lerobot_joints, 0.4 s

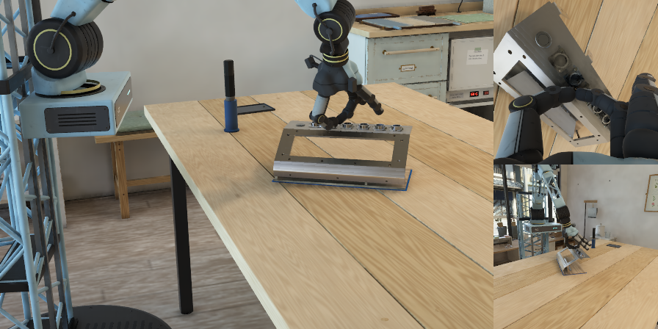R joints 15 34 13 111 23 33 -55, 693 49 121, 8 34 -94, 84 48 24, 0, tips 0 -13 157, 30 112 168, 0 9 159, -30 111 168. Torso joints 464. Camera 408 -1680 579, 3 95 -31, 100 -4 -3
{"j1.pos": 14.9, "j2.pos": 34.5, "j3.pos": 13.4, "j4.pos": 111.4, "j5.pos": 23.0, "j6.pos": 33.3, "j7.pos": -54.5, "grip.pos": 0, "thumb_x.pos": 0.0, "thumb_y.pos": -12.6, "thumb_z.pos": 157.3, "index_x.pos": 30.3, "index_y.pos": 111.8, "index_z.pos": 167.6, "middle_x.pos": 0.0, "middle_y.pos": 8.8, "middle_z.pos": 159.4, "ring_x.pos": -30.3, "ring_y.pos": 110.7, "ring_z.pos": 168.1, "t1.pos": 464.3}

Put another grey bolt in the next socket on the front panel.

{"j1.pos": 15.0, "j2.pos": 34.7, "j3.pos": 13.5, "j4.pos": 111.6, "j5.pos": 23.1, "j6.pos": 33.0, "j7.pos": -54.7, "grip.pos": 0, "thumb_x.pos": 0.0, "thumb_y.pos": -12.4, "thumb_z.pos": 157.0, "index_x.pos": 30.3, "index_y.pos": 116.7, "index_z.pos": 163.4, "middle_x.pos": 0.0, "middle_y.pos": 6.9, "middle_z.pos": 158.4, "ring_x.pos": -30.3, "ring_y.pos": 110.6, "ring_z.pos": 168.1, "t1.pos": 464.3}
